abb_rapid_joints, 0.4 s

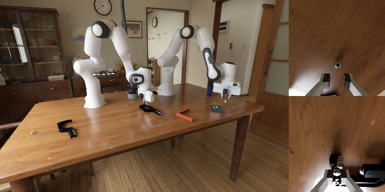R joints 25 24 27 145 -34 17 -13, 285 16 796, -3 0 -100, 99 10 -3, 14. L joints -21 27 -10 130 2 23 -91, 512 640 811, -4 6 -100, 87 50 0, 26. Camera 1354 -440 1218, -88 37 -30, 39 92 -3
T_ROB_R: MoveAbsJ [24.9,24.2,27.1,145.0,-34.2,16.8,-12.9], vmax, fine, tool0;
T_ROB_R: g_MoveTo 13.5;
T_ROB_L: MoveAbsJ [-20.6,27.3,-10.0,129.9,1.6,23.1,-91.0], vmax, fine, tool0;
T_ROB_L: g_MoveTo 25.9;

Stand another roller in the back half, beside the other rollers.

T_ROB_R: MoveAbsJ [25.6,24.8,26.2,144.8,-34.9,16.2,-12.2], vmax, fine, tool0;
T_ROB_R: g_MoveTo 12.3;
